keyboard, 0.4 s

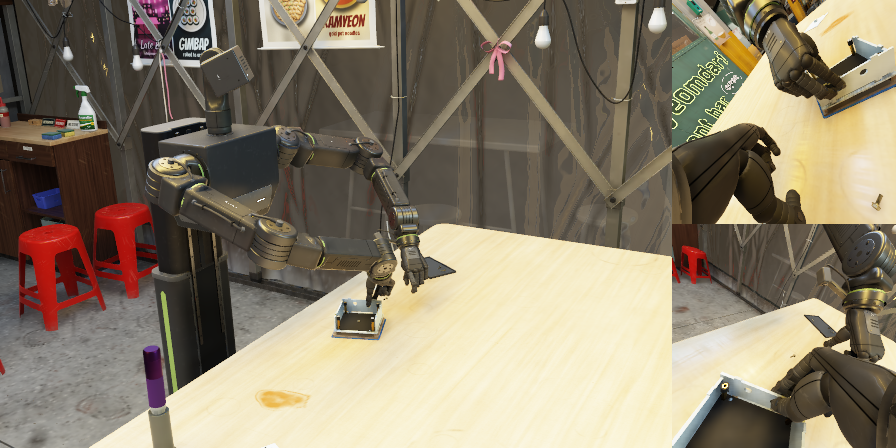R 53 784 1728, -29 95 9, 37 3 93, 0, tips 12 31 105, 19 42 105, 5 44 105, -9 35 50, -18 34 45. L 167 790 1804, 1 100 0, -19 0 98, 30, tips 13 -10 91, 13 -69 92, 5 -37 62, -8 -34 55, -18 -33 50. Base. Camera 837, -1 31 95, 100 5 0

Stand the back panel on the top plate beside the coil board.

R> d1 f3
